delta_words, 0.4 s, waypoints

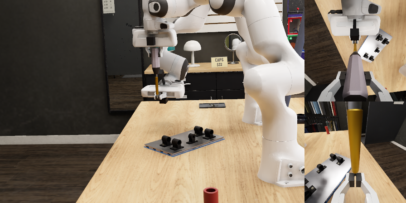R 6 426 2002, -35 18 -92, -93 1 36, 3. L 2 229 1992, 1 100 1, 93 0 -37, 33. Camera 600, -1 22 98, 100 5 0

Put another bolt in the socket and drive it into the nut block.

R right 0 tipaway 0 close 2 L down 1 ccw 18 close 10
